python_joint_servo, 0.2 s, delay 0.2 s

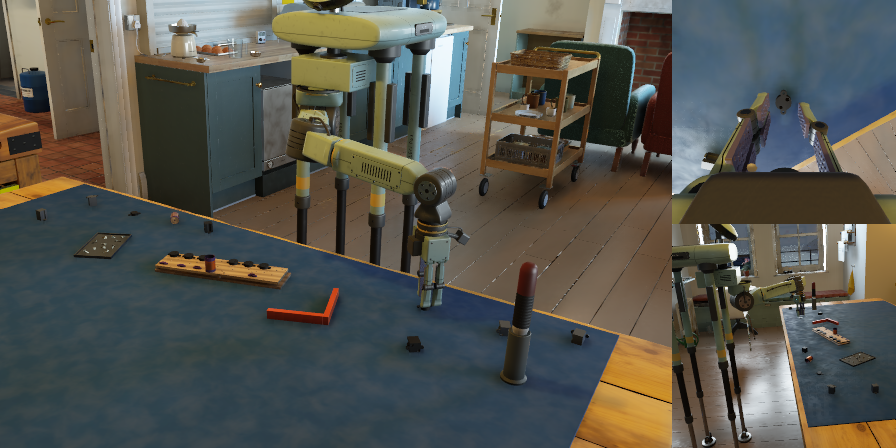R joints -24 97 -100 64 -79 84 -52, 597 533 37, -1 0 -100, -67 -74 0, 37. Torso joints 615. Base. Camera 1797 1035 707, -79 -49 -37, -53 85 2
arm.servo_j([-0.415, 1.694, -1.745, 1.108, -1.372, 1.469, -0.901])
arm.gripper.move(0.037)
torso.move(0.615)
base.move(0.000, 0.000, 0.000)

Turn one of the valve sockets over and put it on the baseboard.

arm.servo_j([-0.408, 1.682, -1.752, 1.115, -1.380, 1.456, -0.892])
